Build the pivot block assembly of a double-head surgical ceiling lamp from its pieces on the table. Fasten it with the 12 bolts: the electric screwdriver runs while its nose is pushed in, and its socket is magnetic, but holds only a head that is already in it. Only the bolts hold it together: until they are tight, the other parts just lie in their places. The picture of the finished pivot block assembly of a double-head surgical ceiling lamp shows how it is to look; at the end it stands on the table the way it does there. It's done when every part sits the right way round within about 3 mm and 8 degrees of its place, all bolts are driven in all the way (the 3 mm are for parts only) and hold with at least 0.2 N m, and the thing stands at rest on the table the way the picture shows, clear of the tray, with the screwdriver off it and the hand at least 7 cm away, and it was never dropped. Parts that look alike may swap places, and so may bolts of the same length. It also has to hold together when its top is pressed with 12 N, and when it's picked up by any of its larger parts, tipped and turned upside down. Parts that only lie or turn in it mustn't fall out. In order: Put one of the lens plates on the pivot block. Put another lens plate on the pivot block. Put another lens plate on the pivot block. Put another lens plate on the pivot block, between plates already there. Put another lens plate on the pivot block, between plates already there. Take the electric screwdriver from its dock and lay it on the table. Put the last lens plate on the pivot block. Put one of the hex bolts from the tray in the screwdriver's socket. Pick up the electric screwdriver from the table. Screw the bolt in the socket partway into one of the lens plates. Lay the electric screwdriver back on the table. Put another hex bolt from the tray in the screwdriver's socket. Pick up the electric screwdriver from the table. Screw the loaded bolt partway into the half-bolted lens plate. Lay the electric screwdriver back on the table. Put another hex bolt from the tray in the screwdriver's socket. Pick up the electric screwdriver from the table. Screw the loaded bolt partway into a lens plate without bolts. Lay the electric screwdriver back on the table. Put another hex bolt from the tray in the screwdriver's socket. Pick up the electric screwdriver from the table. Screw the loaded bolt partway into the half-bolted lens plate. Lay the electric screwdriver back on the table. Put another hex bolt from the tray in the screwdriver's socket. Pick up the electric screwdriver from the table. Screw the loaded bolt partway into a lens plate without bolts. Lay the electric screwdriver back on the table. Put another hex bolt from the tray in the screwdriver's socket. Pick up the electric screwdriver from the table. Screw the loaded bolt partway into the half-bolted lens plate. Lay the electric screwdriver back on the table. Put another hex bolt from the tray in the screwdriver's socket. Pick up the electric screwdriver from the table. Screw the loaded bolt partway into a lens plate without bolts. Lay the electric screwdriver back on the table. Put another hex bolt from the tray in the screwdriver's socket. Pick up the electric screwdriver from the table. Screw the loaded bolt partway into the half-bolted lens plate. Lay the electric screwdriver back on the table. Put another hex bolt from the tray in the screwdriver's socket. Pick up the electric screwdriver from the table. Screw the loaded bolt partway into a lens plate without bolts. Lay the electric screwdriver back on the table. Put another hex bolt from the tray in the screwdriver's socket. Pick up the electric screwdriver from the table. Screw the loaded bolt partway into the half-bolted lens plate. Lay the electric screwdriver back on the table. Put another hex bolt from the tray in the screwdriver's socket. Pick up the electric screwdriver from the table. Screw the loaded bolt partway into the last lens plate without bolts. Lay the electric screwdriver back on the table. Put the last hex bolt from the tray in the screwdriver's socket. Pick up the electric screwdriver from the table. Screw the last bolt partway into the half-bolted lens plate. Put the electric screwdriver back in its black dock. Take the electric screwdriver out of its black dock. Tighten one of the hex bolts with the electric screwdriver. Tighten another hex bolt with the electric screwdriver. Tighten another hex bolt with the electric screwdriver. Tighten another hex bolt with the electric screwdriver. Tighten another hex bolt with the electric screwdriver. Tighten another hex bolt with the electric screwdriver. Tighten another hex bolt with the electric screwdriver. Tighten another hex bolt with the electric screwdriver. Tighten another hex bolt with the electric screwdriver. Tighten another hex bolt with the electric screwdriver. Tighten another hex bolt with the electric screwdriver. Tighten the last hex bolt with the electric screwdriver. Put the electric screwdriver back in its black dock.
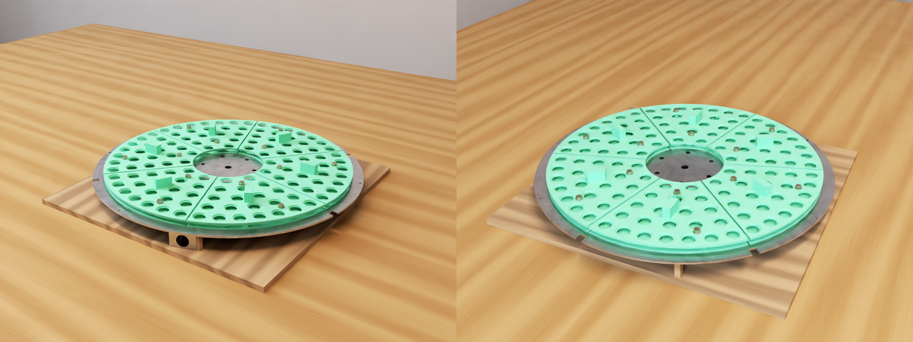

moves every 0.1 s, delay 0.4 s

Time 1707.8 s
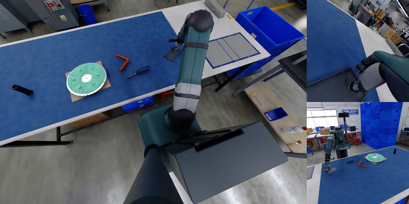C569 R552670447494600504524498597031t515518627i520580628m505547610e541562348

hold
Rt500502501i500498501
Rt501515501i500483499
Rt501513501i500482498
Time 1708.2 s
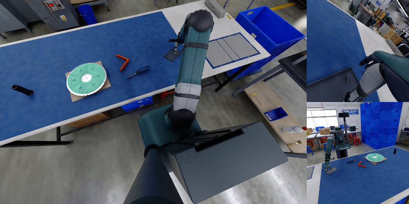C569 R552670447494600504524498597071t515488623i515606624m507543575e541562348

Rt500512501i500486496
Rt500506499i501487483
Rt500502497i501488485
Rt500505494i501490489
Rt500510487i501491497
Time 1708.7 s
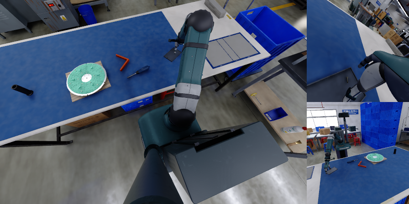C569 R552670447494600504524498597055t515497625i515591624m506544574e541562348

Rt500511484i501488500
Rt500510487i501488500
Rt501509493i501495500
Rt501509497i500496499
